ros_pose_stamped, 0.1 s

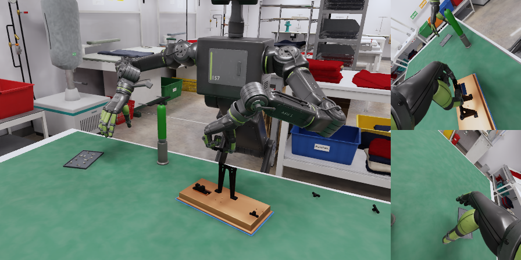R 411 -310 136, 0 0 -100, 100 0 0, 96, tips 15 -12 123, 21 106 124, 4 106 125, -13 107 122, -28 104 102. L 455 124 156, -1 0 -100, 2 100 0, 15, tips 17 -25 107, 17 -67 107, 6 -44 67, -10 -41 59, -21 -40 53. Base. Camera 1268 457 562, -83 -43 -36, -46 89 1
right_pose: {position: {x: 0.4110, y: -0.3095, z: 0.1365}, orientation: {x: -0.706, y: -0.708, z: -0.002, w: 0.000}}
right_gripper: {position: 0.0960}
right_thumb: {thumb_x: 0.0150, thumb_y: -0.0120, thumb_z: 0.1231}
right_index: {index_x: 0.0211, index_y: 0.1057, index_z: 0.1242}
right_middle: {middle_x: 0.0040, middle_y: 0.1062, middle_z: 0.1253}
right_ring: {ring_x: -0.0125, ring_y: 0.1067, ring_z: 0.1216}
right_little: {little_x: -0.0282, little_y: 0.1044, little_z: 0.1022}
left_pose: {position: {x: 0.4555, y: 0.1236, z: 0.1555}, orientation: {x: -0.011, y: -1.000, z: 0.001, w: 0.005}}
left_gripper: {position: 0.0151}
left_thumb: {thumb_x: 0.0173, thumb_y: -0.0253, thumb_z: 0.1065}
left_index: {index_x: 0.0172, index_y: -0.0673, index_z: 0.1073}
left_middle: {middle_x: 0.0064, middle_y: -0.0437, middle_z: 0.0667}
left_ring: {ring_x: -0.0097, ring_y: -0.0411, ring_z: 0.0594}
left_little: {little_x: -0.0214, little_y: -0.0404, little_z: 0.0534}
base: {forward: 0.0000, left: 0.0000, turn_left: 0.000}

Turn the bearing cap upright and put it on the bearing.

right_pose: {position: {x: 0.4108, y: -0.3097, z: 0.1365}, orientation: {x: -0.706, y: -0.708, z: -0.002, w: 0.000}}
right_ring: {ring_x: -0.0126, ring_y: 0.1067, ring_z: 0.1216}
left_pose: {position: {x: 0.4880, y: 0.1018, z: 0.1299}, orientation: {x: -0.062, y: -0.998, z: -0.001, w: 0.005}}
left_gripper: {position: 0.0125}
left_thumb: {thumb_x: 0.0171, thumb_y: -0.0266, thumb_z: 0.1052}
left_index: {index_x: 0.0173, index_y: -0.0639, index_z: 0.1062}
left_middle: {middle_x: 0.0064, middle_y: -0.0437, middle_z: 0.0672}
left_ring: {ring_x: -0.0097, ring_y: -0.0412, ring_z: 0.0594}
left_little: {little_x: -0.0213, little_y: -0.0404, little_z: 0.0532}
base: {forward: -0.0001, left: -0.0001, turn_left: 0.000}
